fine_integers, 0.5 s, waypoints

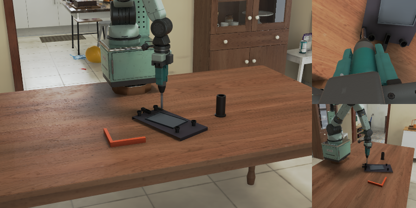R 349 38 146, -1 0 -100, 71 -70 0, 37. Camera 1975 -529 685, -89 30 -35, 32 95 -1
34921,3842,14613,-28985,-12087,106,3669

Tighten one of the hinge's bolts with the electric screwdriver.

34820,3830,14168,-29009,-12097,83,0
